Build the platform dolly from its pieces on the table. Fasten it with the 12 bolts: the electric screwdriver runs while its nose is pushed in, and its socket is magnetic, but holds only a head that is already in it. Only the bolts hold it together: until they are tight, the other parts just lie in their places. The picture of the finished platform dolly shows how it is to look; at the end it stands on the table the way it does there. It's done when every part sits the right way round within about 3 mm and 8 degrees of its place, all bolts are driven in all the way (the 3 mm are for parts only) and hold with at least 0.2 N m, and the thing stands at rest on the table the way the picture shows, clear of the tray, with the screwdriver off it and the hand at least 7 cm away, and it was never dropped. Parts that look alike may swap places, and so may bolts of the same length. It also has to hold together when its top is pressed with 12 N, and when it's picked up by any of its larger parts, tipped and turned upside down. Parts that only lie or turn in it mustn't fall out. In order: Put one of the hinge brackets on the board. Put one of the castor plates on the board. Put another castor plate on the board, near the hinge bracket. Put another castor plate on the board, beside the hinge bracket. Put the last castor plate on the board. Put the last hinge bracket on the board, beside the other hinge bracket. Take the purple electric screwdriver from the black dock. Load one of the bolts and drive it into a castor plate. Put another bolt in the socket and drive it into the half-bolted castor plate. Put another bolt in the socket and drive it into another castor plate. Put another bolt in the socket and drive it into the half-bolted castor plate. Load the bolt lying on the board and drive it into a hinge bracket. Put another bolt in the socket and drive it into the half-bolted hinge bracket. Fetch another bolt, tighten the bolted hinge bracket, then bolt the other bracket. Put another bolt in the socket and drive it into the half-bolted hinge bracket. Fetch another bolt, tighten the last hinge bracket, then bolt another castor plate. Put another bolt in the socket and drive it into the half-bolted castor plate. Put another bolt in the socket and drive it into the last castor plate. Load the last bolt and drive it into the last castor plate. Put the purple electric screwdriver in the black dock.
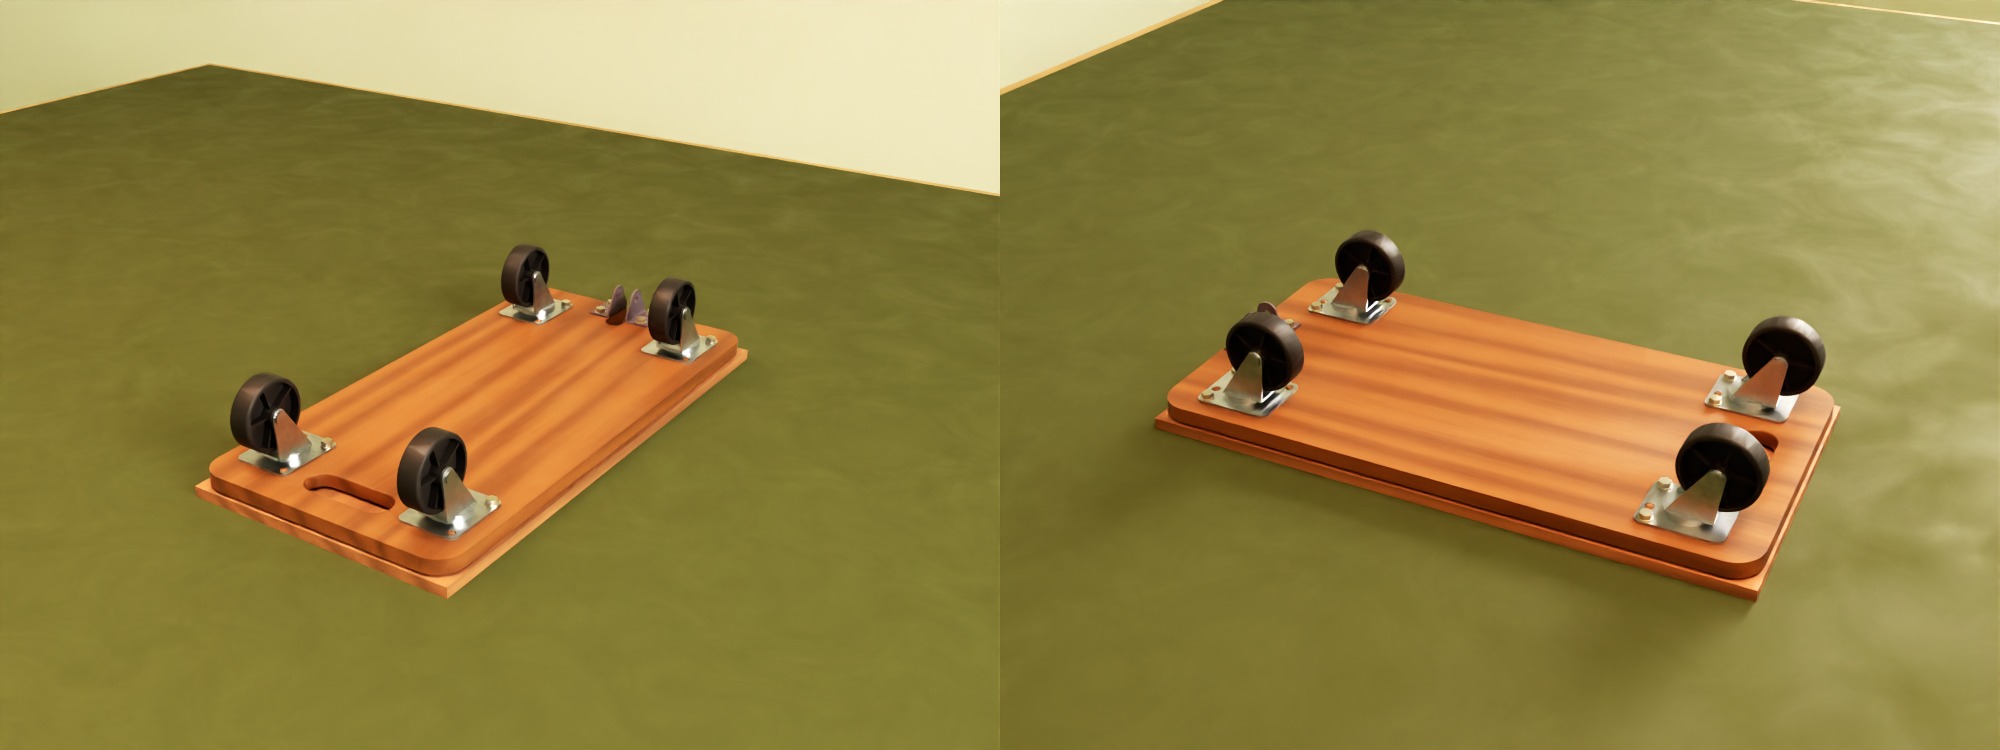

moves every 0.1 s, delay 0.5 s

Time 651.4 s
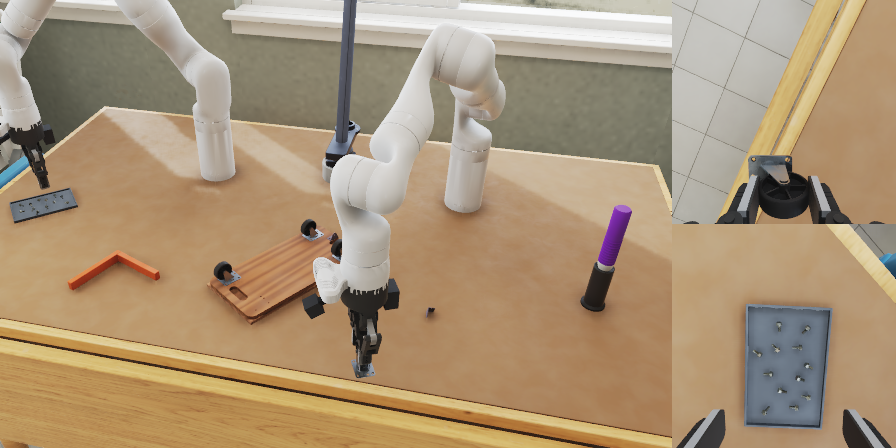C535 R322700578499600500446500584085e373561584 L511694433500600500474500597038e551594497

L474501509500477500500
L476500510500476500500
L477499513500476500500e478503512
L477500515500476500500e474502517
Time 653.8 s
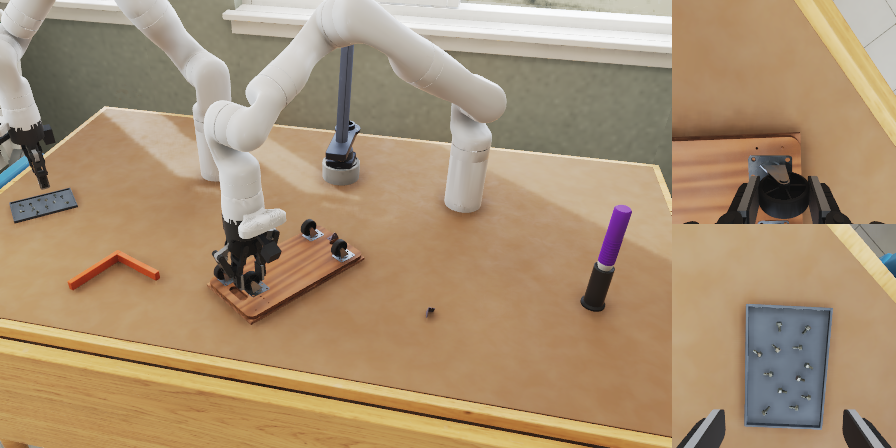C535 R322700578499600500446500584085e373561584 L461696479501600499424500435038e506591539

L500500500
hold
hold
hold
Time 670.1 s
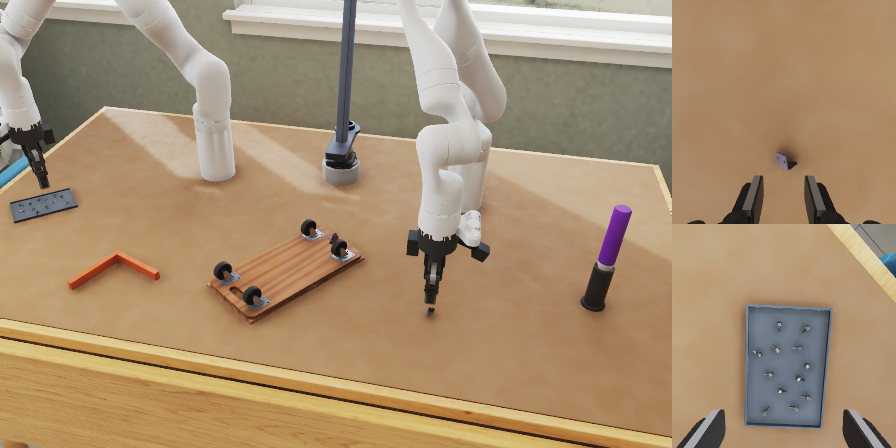C535 R322700578499600500446500584085e373561584 L549703479501600499481500402033e539566532

R544489476500521490500 L500500500500524500500
R545489476501522490500 L500499501500526500500
R547489477502522489500 L501499501500526500500e509497499
R547488475502522489500 L500500502500526500500
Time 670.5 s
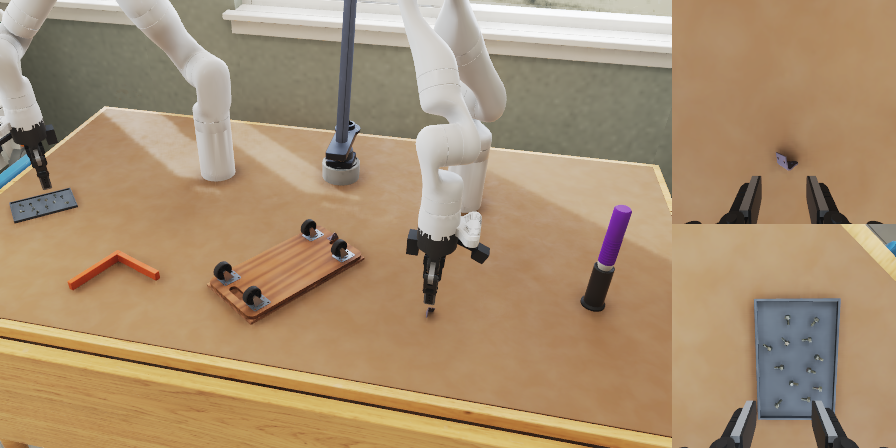C535 R326699575502600499453502588044e375560583 L549703479501600500472500404036e540566532

R547487475503521489500 L501500501500525500500
R547488475504521488500 L500500501500525501500
R547488476505521488500 L500500501500525500500
R546488476505521488500 L500500502500526500500
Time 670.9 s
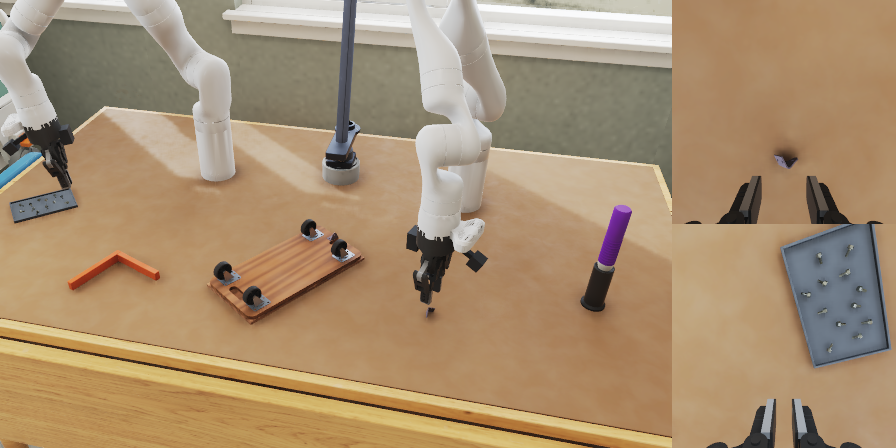C535 R344694566515599496482506598013e383557580 L549703479501600499441500419036e545564531

R546488475505520488500 L500499501500526500500
R546488475506520487500 L501500501500525500500
R546488475507520487500 L499500501500525500500
R546488476508519487500 L501500501500523500500
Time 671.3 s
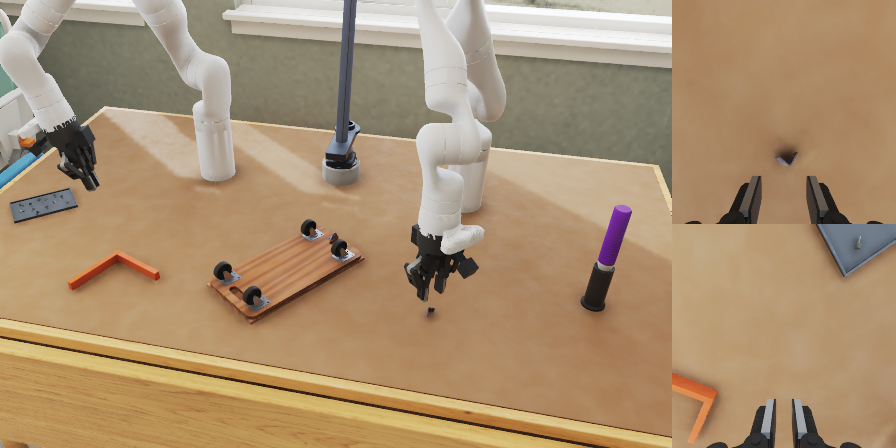C535 R365689555529596494514502599013e391555578 L549703480500600499415500447036e549563530

R547487477509519487500e515501491 L500499501500521501500
R547487477510519487500 L501500501500516500500
R546488476510518487500 L500500500500511500500
R546488475510517487500 L500500500500506500500
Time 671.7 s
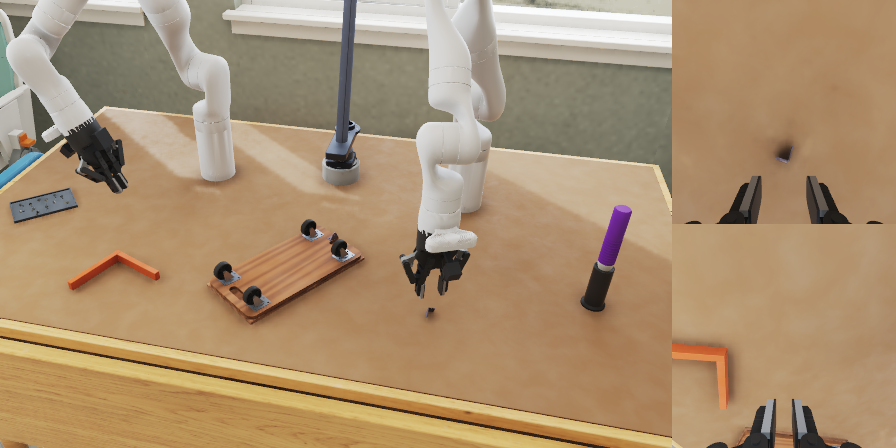C535 R384684545542590490543489590013e398554576 L549703480500600499402500482036e553562529

R547487475511517487500
R547487475512517487500
R546488476512516486500
R546488476513516486500
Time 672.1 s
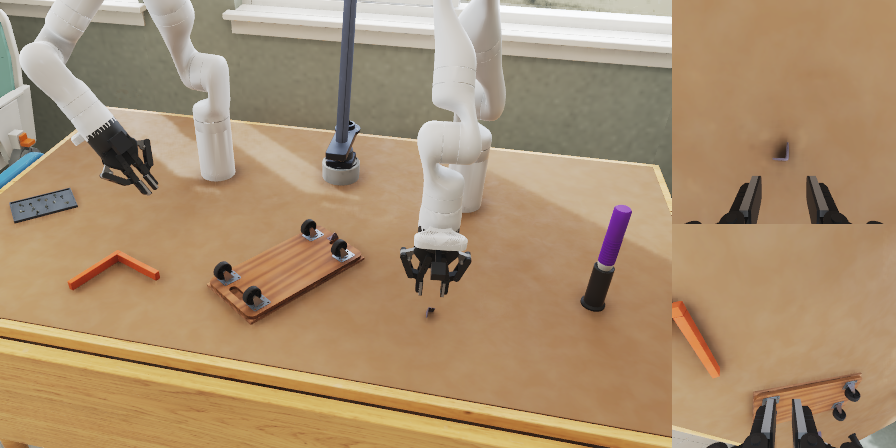C535 R404678535555583488563468571013e404554573 L549703481500600499401500513036e557561528

R545488476514515486500
R546487476514514486500
R545488476514514486500
R543488477513513487500
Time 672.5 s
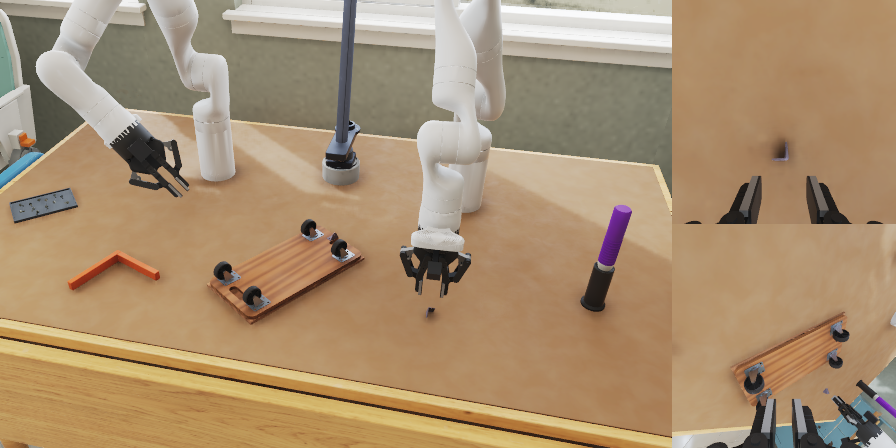C535 R424673524566574486570446547013e410555569 L549703481500600499402500518036e558561528

R538489479513511488500
R528492483510508491500
R519495489506505494500
R510497495503503496500
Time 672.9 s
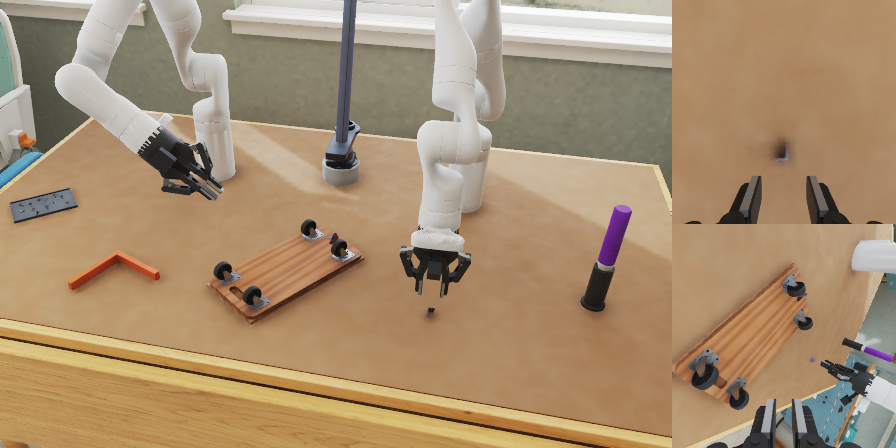C535 R446667512577561484563424514013e416558564 L549703481500600499402500518036e558561528

R503499498
hold
hold
hold
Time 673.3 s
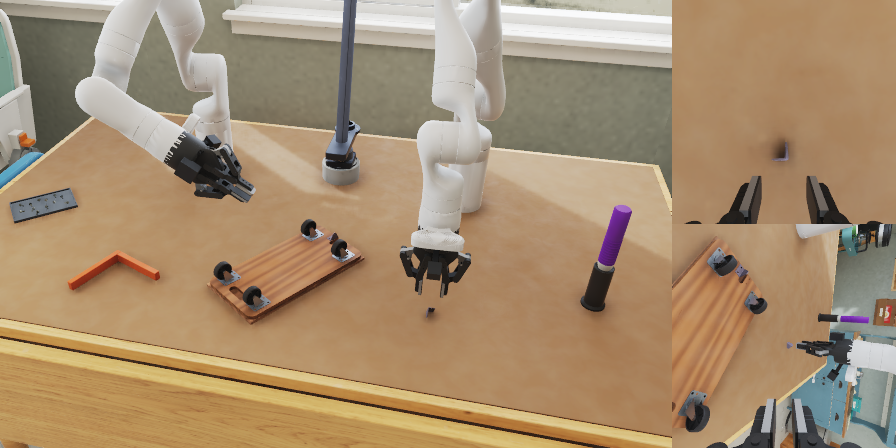C535 R460663505583553483552415493013e419559561 L549703481500600499402500518036e558561528

hold
hold
hold
hold
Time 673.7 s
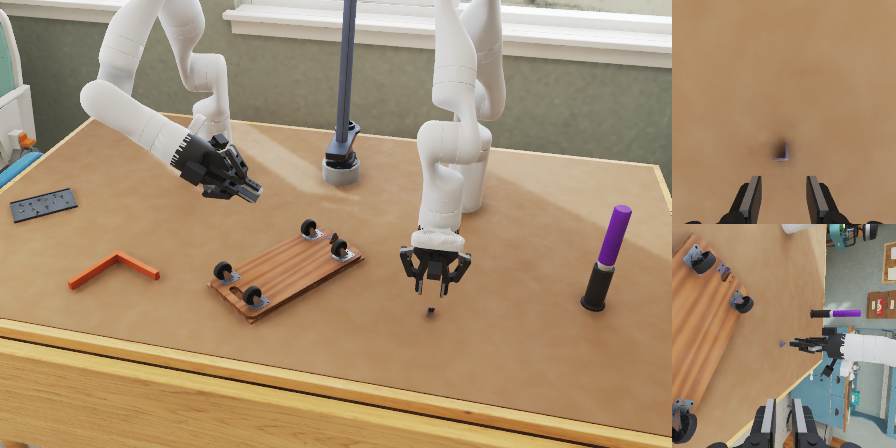C535 R462662504584550482549414489013e419560560 L549703481500600499402500518036e558561528

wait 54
R498501501499500501540 L500499500500499500497
R493502504497498503540 L500497500500496500500
R484504508494496505540 L500493499500492500500
R473507514491493508540 L500488499500486500500
R465510519488491510540 L499485499500481500500
R458511522486488512532 L499485499500477500500
R455513524486486513500 L500488499500475500500
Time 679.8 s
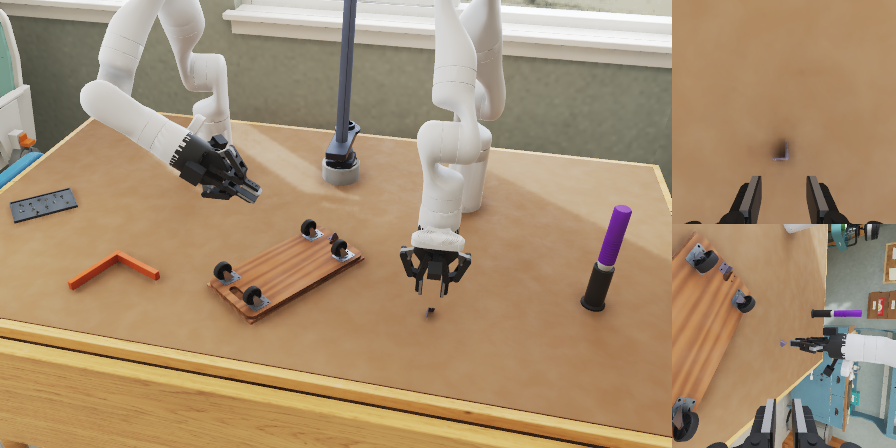C535 R462663504584551482550414491013e419560560 L549703481500600499401500517036e558561528

R454513524486486514500 L500491499500475500500
R454513524486485514500 L500494499500475500500
R453513523486484514500 L499496499500475500500
R453513524487484514500 L500498498501475500500
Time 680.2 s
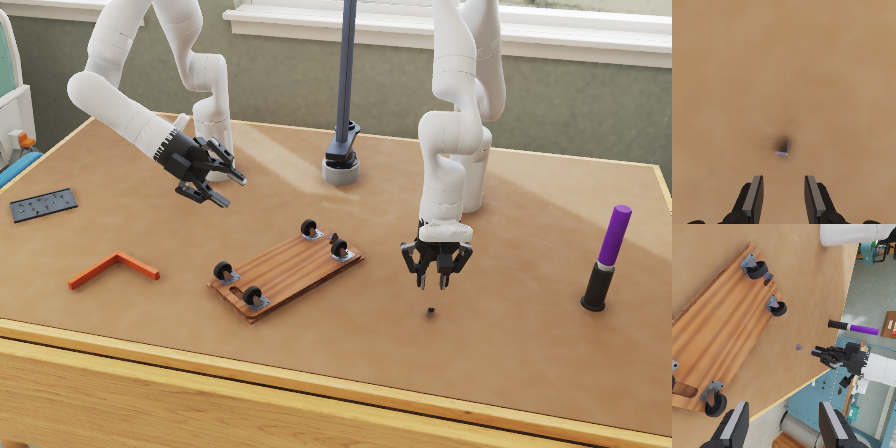C535 R450666510579558482560421509065e416558563 L549697480500600499400500494033e557559531

R454513524488484514500e492498507 L499501499501475500500
R454513524489483514500 L501503499500475500500
R453513525490482513500 L500505499500475500500
R452513524490481513500 L500508498500475500500
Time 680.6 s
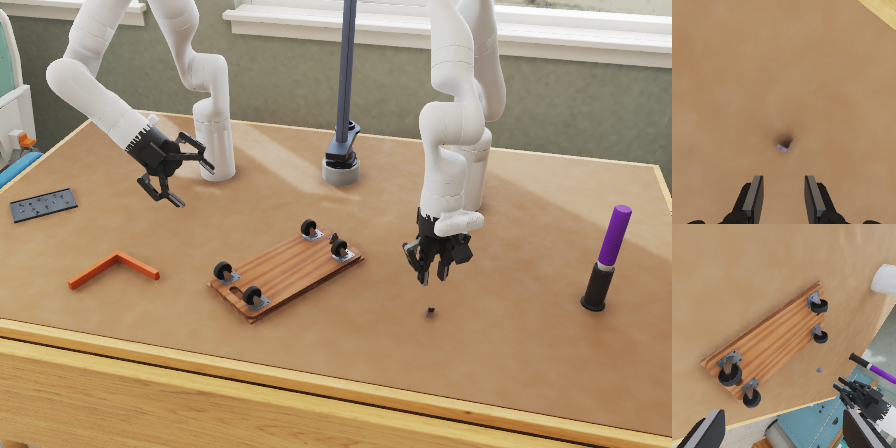C535 R430672521570569484569439539085e411556568 L549694480500600499409499458033e554558535

R452513524490481513500 L499511499500476500500
R453513524491481513500 L500514500500476499500e483511495
R453512524492481513500 L500514499500478500500
R454513524493481513500 L500514499500482500500
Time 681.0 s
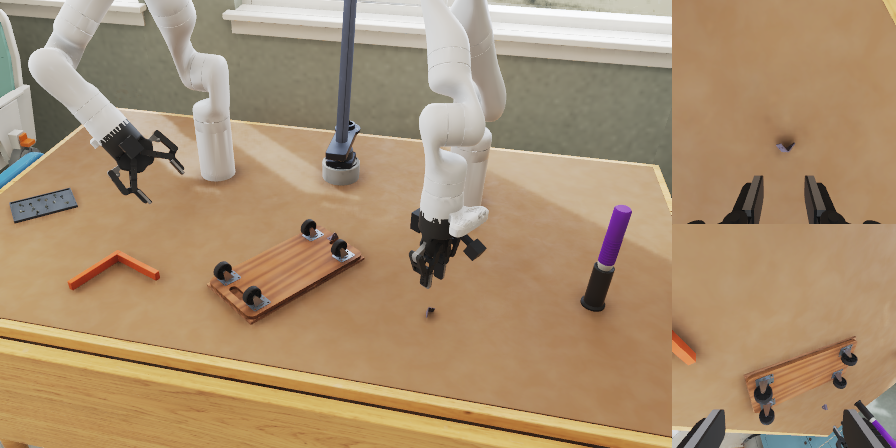C535 R411677531559579486566462565085e406555571 L549694479500600499431499427033e550559535

R455513524494481512500 L501510499500487500500
R455513524494480512500 L499507500500492500500
R454512524494479512500
R453512524495479512500 L500501500500499500500
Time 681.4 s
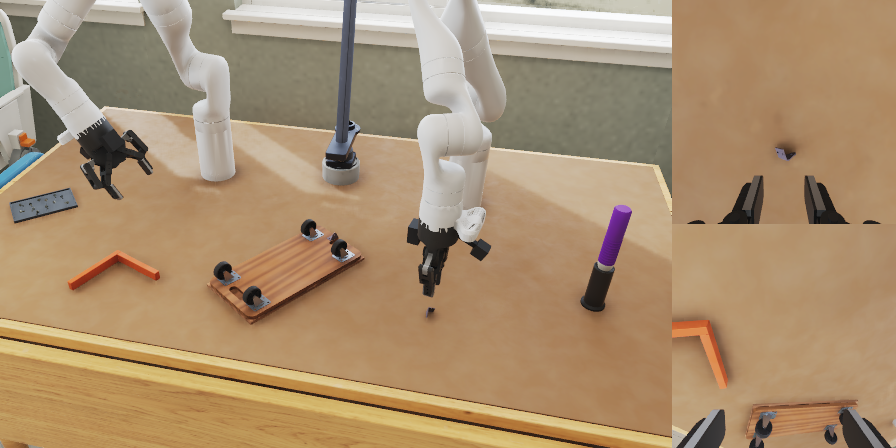C535 R391682542548587489550483585085e400555574 L549699479500600499461500408033e544562534

R453512524496479512500
R453513525497479512500
R453513525498479512500
R453512524498479511500
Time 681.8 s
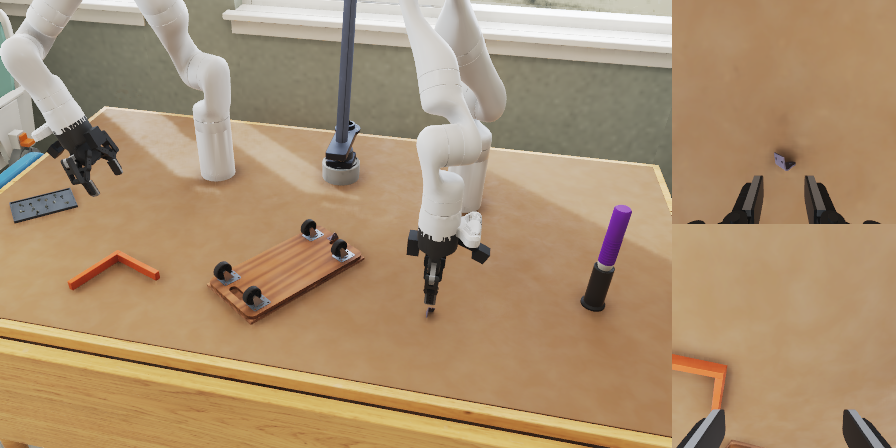C535 R371688552535593492524499597085e394555576 L549703478500600499478500402033e540566531

R454511523499478511500
R455511523500479511500
R458510521500480510500
R463509519500483508500
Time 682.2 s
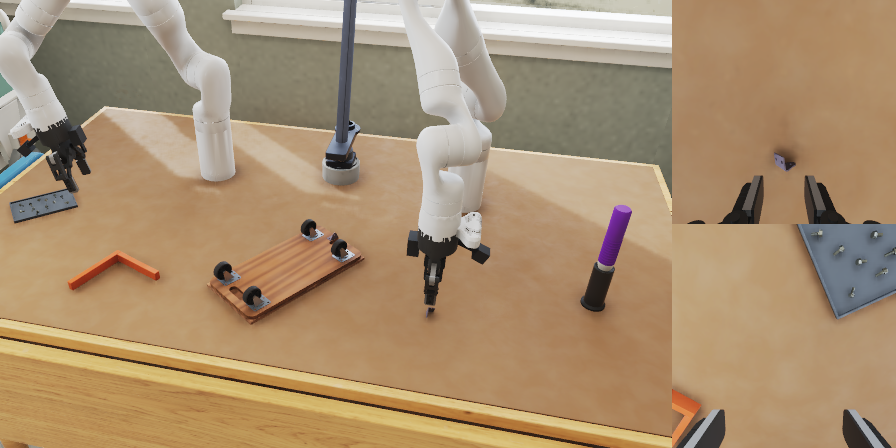C535 R351693563521598495492507599085e387557579 L549703478500600499478500402033e540566531

R474507514501488506500
R484504508501493504500
R493501502
R498501502500499501500
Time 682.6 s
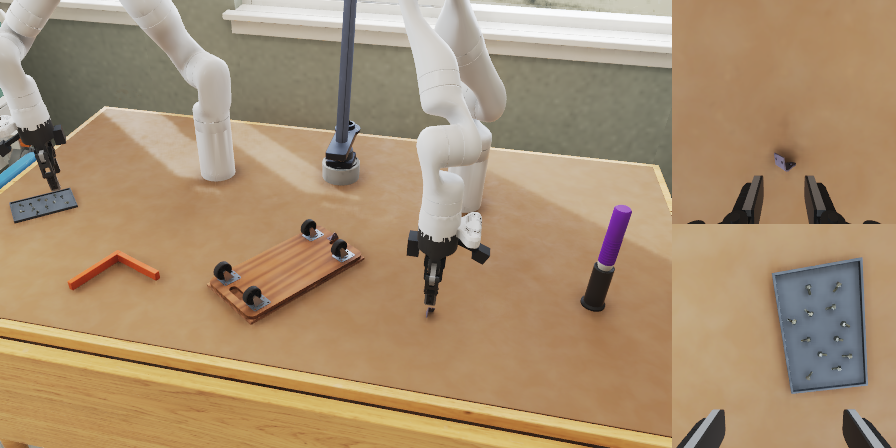C535 R332698573507600498460504592085e378559581 L549703478500600500478500402033e540566531

R500500500500500501500
hold
hold
hold
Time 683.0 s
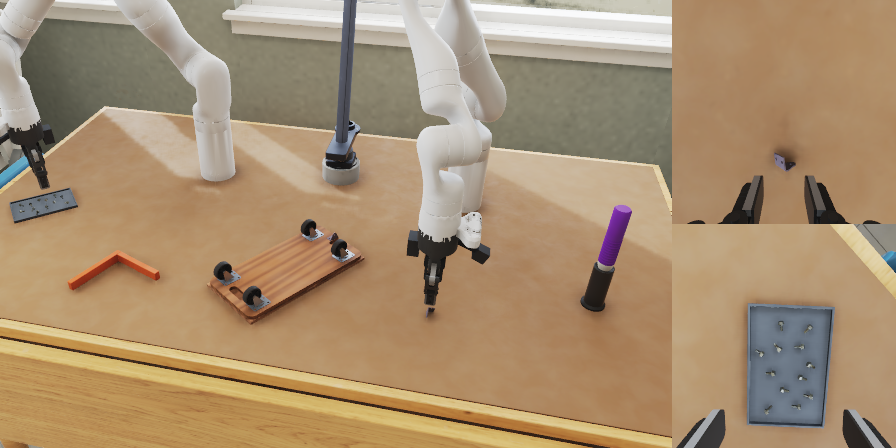C535 R322700578500600500446500584085e373561584 L549703478500600499478500402033e540566531

hold
hold
hold
hold
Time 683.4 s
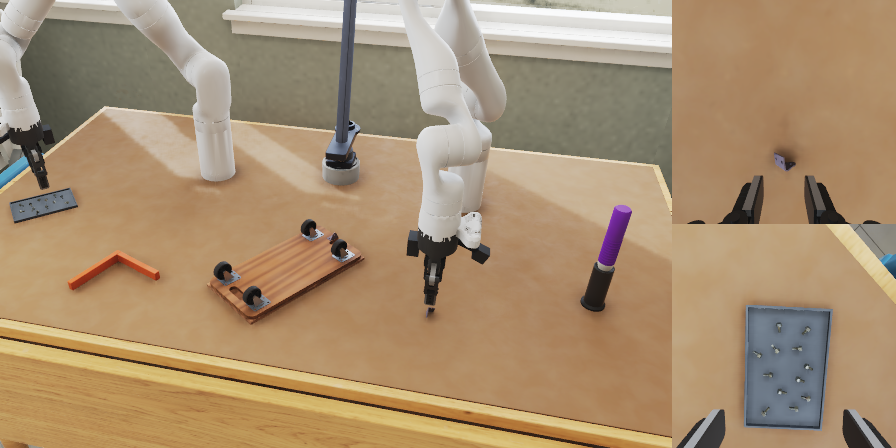C535 R322700578499600500446500584085e373561584 L549703478500600499478500402033e540566531

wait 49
R502499499500501500460 L500500500500501500503
R507498497500503498460 L500500501500504500500
R515496492499507497460 L500500501500508500500
R525493486499512495500 L500500501500513500500
R535491481499516493460 L500500500500518500500
R542490479500520491467 L500499501500522500500
R545488477501522490500 L500499501500525500500
R546487475501522489500 L500500502500526500500
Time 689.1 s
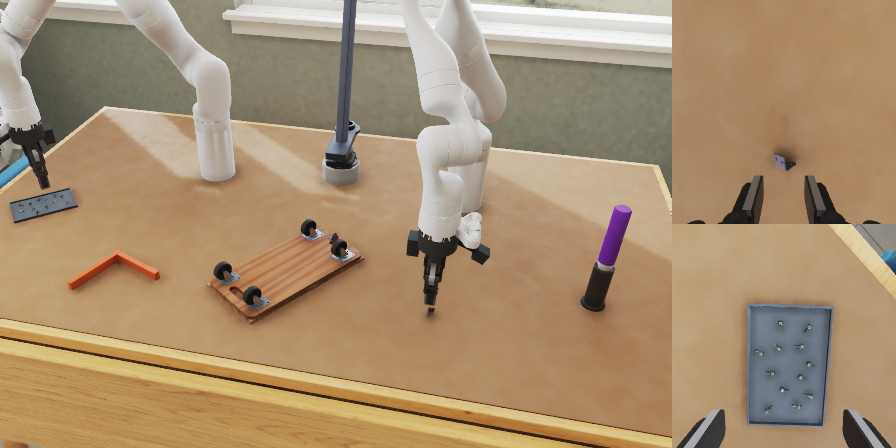C535 R323700577501600500447501585085e374561584 L549703479501600500476500403034e541566531

R547488476502522489500 L500500501500525500500
R547489475503521488500 L500500501500525500500
R547489475503521488500 L500499501500525500500
R547489476504521488500 L500500502500525500500
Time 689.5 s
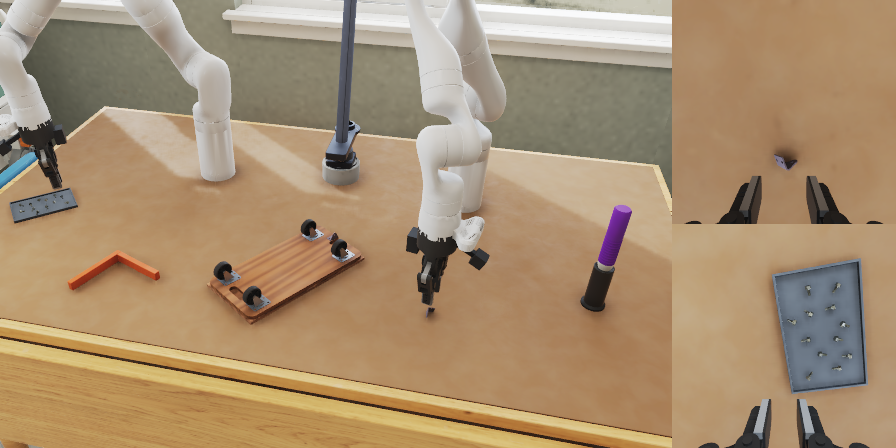C535 R337697570510599497469506595012e380558581 L549703479501600499452500412036e544565531

R547488476505521488500 L500499501500524500500
R547488476506520488500 L500500501500525500500
R546488476506520488500 L500499500500525501500
R547488475507520488500 L501500502500525500500
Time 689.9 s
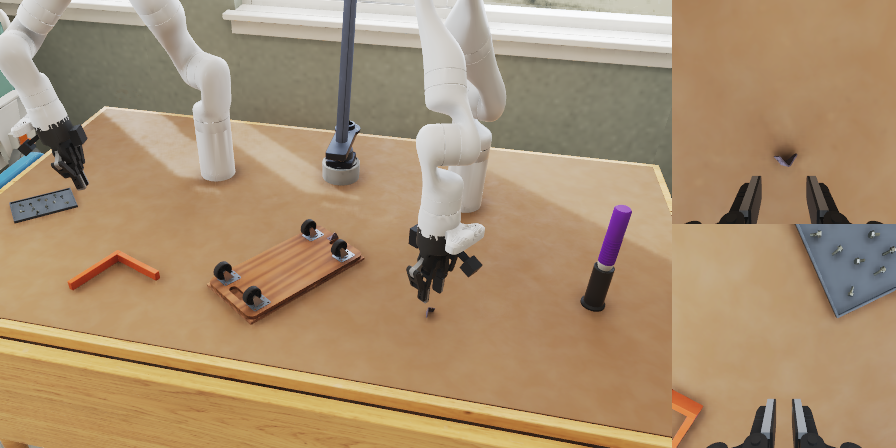C535 R357691559524597495501505600013e389556578 L549703479501600499423500436036e548563530

R547488475508520487500 L501500501500524500500
R547488475508519487500e514501490 L500500502500522500500
R546488476509519487500 L500500500500519500500
R545487476510519487500 L500500501500514500500
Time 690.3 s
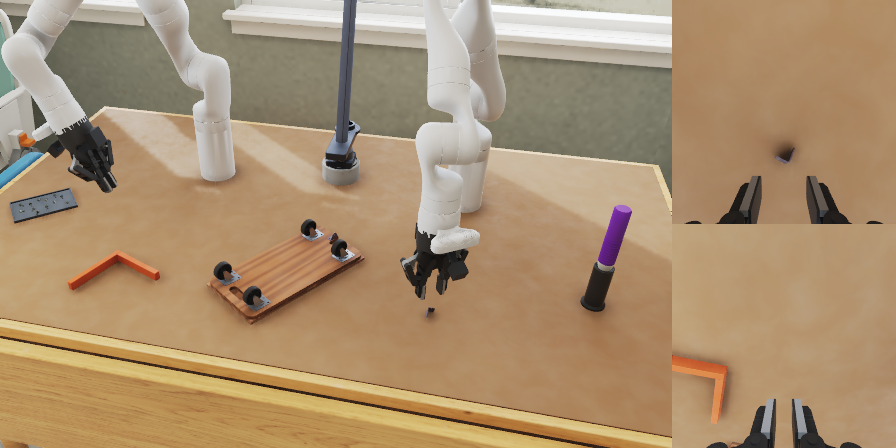C535 R376686549537592492532495594013e395555576 L549703480501600499405500469036e553562529

R545487476510518487500 L500500500500508500500
R546487476510517487500 L500499500500504501500
R547487477511517487500
R545488476512517487500
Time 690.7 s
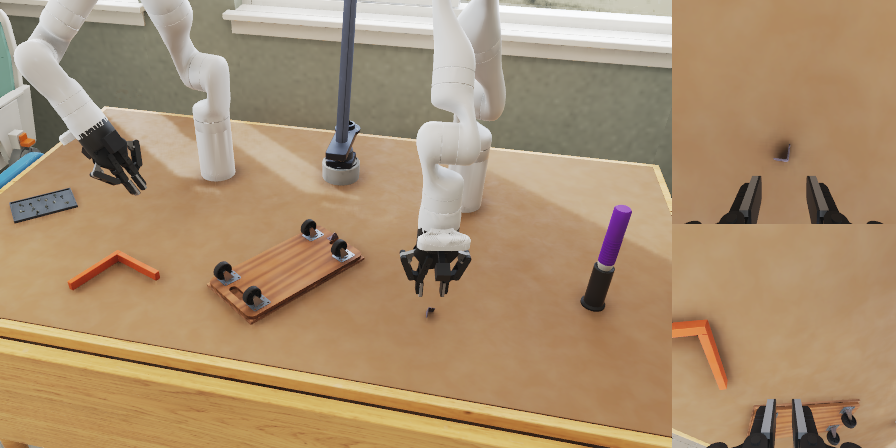C535 R397681538550586489556477580013e402555573 L549703480500600499400500504036e557561528

R545488476513516486500
R545488475513515486500
R546487475513515486500
R546488475514514486500
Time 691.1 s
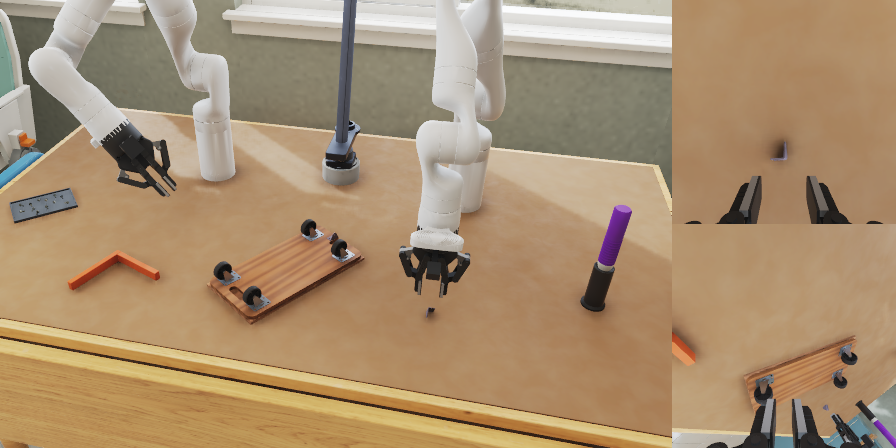C535 R416675528562577487568455557013e408555570 L549703481500600499402500519036e559561527

R545488476514513486500
R541489478514512487500
R535490481512510489500
R525493486508507492500
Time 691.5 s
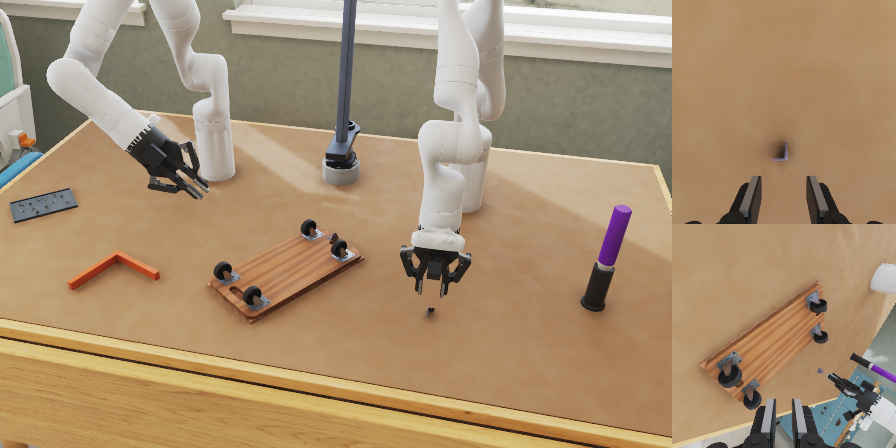C535 R436670518572567485568433530013e413556566 L549703481499600499402500519036e559561527

R515496491504505495500
R506499496
R501500499501501499500
hold
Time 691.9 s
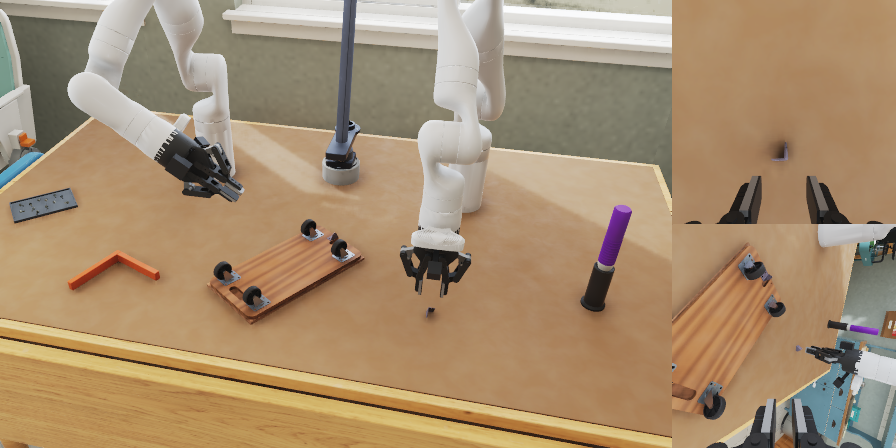C535 R455665508581556483557418501013e418559562 L549703481500600499402500519036e559561527

hold
hold
hold
hold
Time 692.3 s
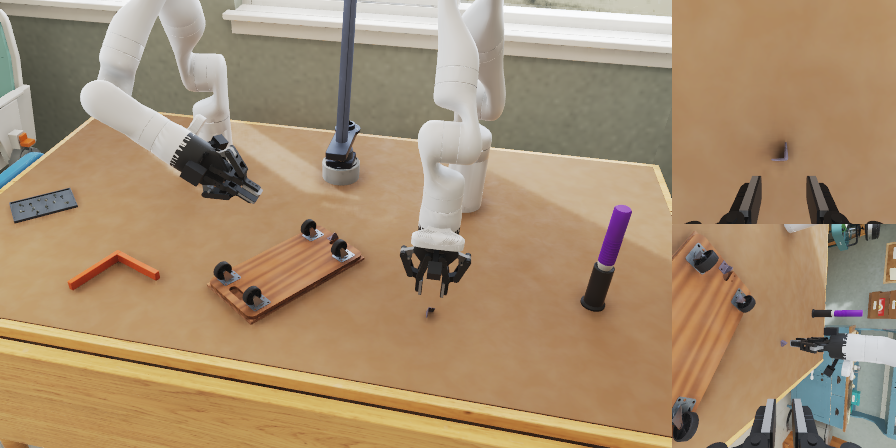C535 R462663504584551481550414490013e420560560 L549703481500600499402500519036e559561527

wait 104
R500500500500500500540 L500500500500500500497
R497501502498499501540 L500500500500498500507
R491503505496497503540 L500500500500495500500
R481505510493495506540 L500501500500489500500
R471508515490493509539 L500501499500484500500
R463510520487490511500 L500500499500480500500
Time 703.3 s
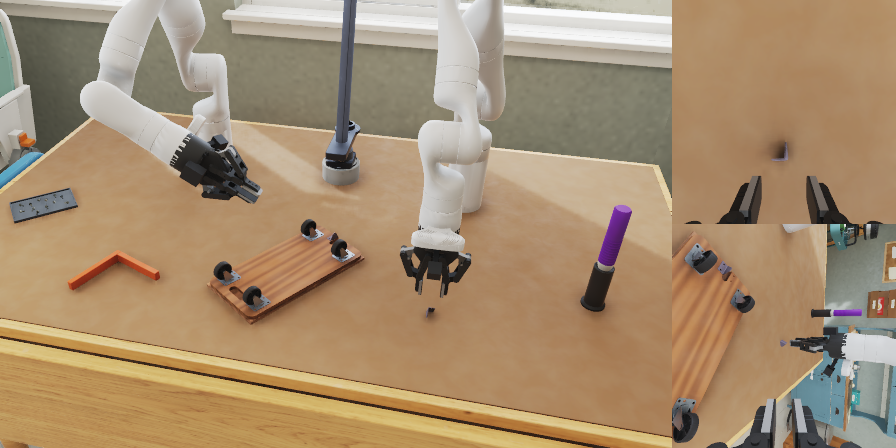C535 R462663504584551482549414489013e419560560 L549703481499600499402500519036e559561527

R457511523486487513500 L499500499500477500500
R454512524486486514500e491495509 L499500499500475499500
R453512524486486514500 L500500499500475499500
R453513524486485513500 L500500499500475500500e486503503
